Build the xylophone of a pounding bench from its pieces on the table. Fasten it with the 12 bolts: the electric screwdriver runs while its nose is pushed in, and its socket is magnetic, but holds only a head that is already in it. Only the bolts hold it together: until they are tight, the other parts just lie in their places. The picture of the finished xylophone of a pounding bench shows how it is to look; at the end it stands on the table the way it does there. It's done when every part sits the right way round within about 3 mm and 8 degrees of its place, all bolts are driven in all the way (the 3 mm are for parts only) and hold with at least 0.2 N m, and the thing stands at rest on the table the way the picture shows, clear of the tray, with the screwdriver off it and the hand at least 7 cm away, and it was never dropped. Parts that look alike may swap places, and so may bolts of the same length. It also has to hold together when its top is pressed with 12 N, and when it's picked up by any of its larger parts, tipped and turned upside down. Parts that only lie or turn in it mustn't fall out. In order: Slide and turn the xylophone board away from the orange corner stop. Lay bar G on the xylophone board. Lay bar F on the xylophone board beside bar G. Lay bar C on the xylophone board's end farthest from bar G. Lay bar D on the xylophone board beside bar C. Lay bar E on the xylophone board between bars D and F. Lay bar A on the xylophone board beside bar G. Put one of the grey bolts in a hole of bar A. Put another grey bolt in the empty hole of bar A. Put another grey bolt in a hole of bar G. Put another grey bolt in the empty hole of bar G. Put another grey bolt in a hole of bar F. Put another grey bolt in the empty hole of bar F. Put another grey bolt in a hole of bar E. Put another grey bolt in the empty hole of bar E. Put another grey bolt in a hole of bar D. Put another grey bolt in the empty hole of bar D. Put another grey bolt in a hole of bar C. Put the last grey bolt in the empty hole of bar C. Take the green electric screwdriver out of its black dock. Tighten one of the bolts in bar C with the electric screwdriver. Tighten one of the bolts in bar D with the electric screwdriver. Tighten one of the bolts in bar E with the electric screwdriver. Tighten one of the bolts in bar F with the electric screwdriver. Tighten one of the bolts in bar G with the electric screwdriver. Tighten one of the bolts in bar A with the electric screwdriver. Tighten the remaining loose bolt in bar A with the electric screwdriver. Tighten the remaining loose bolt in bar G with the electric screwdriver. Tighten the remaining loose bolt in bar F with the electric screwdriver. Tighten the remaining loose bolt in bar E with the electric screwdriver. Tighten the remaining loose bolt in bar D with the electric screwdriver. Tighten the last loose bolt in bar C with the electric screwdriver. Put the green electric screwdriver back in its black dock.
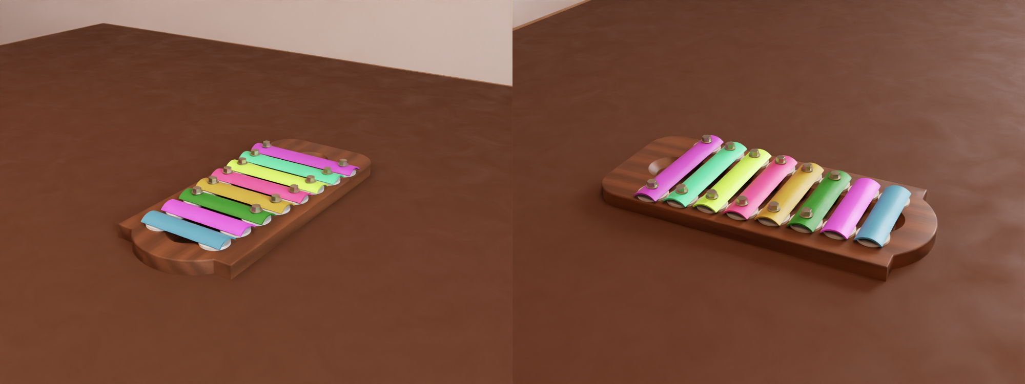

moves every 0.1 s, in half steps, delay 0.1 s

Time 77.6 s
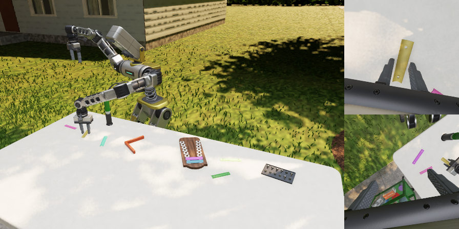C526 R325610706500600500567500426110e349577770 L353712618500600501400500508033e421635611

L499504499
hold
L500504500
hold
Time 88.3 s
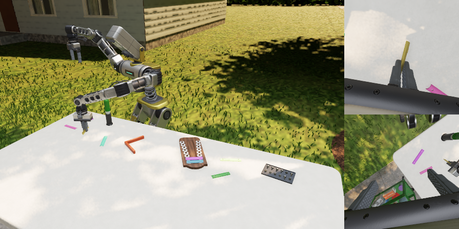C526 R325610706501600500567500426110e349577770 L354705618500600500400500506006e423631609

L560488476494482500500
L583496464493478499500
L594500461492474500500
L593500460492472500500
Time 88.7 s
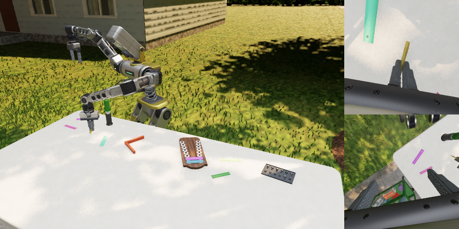C526 R325610706501600500567500426110e349577770 L371704611500600494401499490006e438626600

L594500461492472500500
L594498461490472502500e584480476
L596498459490474502500
L596498459490474502500
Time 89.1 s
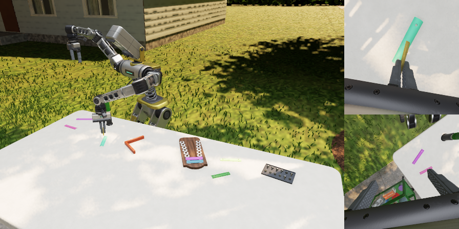C526 R325610706500600500567500426110e349576771 L392703602500599487405496470006e457622595

L596500459490472502500
L597502461490472502500
L599502462490474502500
L597502464492474503500
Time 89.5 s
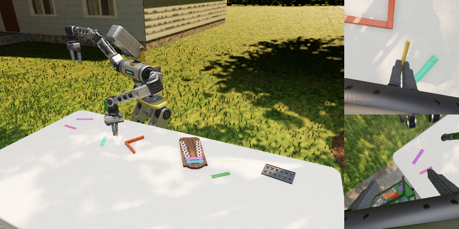C526 R325610706501600500567500426110e349576771 L413704593501598480413491451006e479623594

L594500464490474505500e605526521
L596500465488474505500
L597502464489474506500
L597500461489472506500
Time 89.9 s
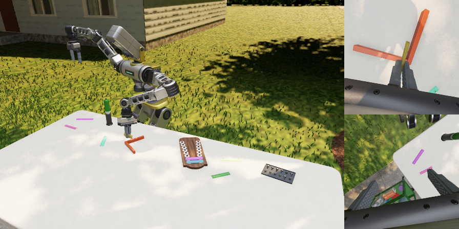C526 R325610706501600500567500426110e349577771 L434704585501596472426482436006e502629601

L600500461490474505500
L597498461490474508500
L596498462490474508500e580536572
L594498461489474506500
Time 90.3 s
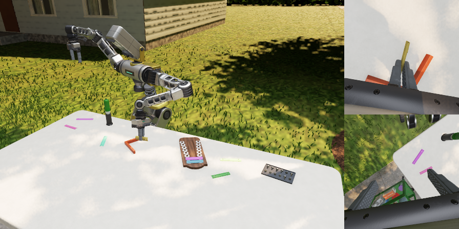C526 R325610706501600500567500426110e349577770 L456703577502594466441473424006e522636615

L593498460489474509500
L594496458489474509500e549524571
L594496458489476509500
L593496462489476509500e533522568
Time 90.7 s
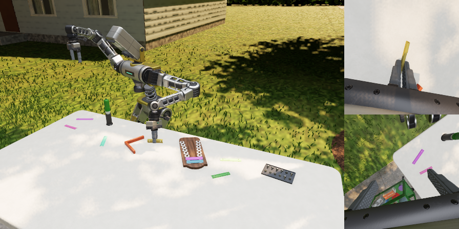C526 R325610706501600500567500426110e349577770 L477703568503591459459464416006e533642631

L595496467488476511500
L595496467489476512500
L599498465489476512500e518520551
L597498464489476512500
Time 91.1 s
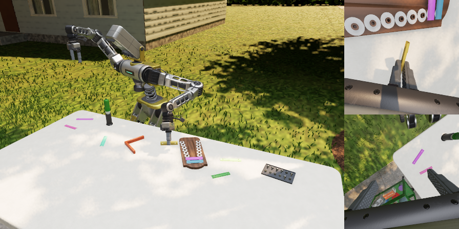C526 R325610706501600500567500426110e349577770 L498702560503588452479454414006e539646644

L599498462489476512500e507518534
L598498459489476512500
L593500462489478512500e499514516
L573498469491482510500
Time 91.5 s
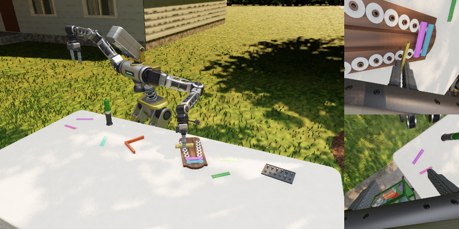C526 R325610706500600500567500426110e349577770 L519702552504584446499446416006e539649649

L551504479493488507500
L526518489496494504500
L507526495e497512497
L500522497500498500500
